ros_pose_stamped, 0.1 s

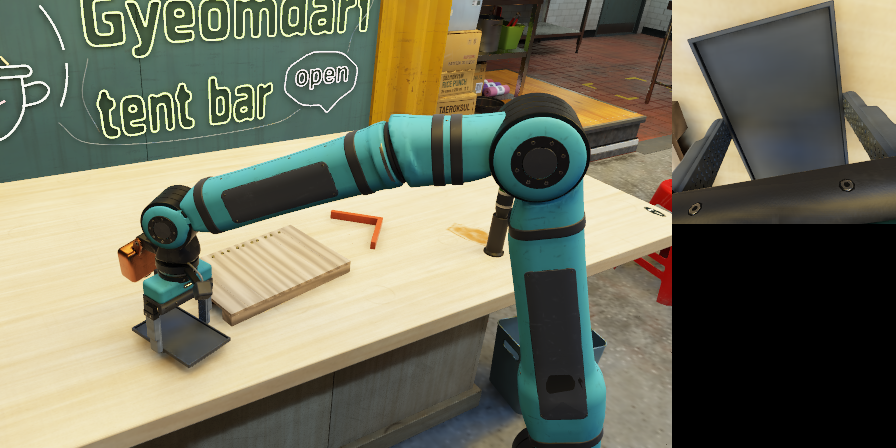R 568 443 35, 1 0 -100, -28 96 0, 96. Base. Camera -257 784 725, 68 -56 -47, -60 -80 7
pose: {position: {x: 0.5680, y: 0.4430, z: 0.0351}, orientation: {x: -0.139, y: 0.990, z: 0.001, w: 0.004}}
gripper: {position: 0.0958}
base: {forward: 0.0000, left: 0.0000, turn_left: 0.000}

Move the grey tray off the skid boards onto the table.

pose: {position: {x: 0.5627, y: 0.4558, z: 0.0244}, orientation: {x: -0.139, y: 0.990, z: 0.001, w: 0.004}}
gripper: {position: 0.0800}
base: {forward: 0.0000, left: -0.0001, turn_left: 0.000}
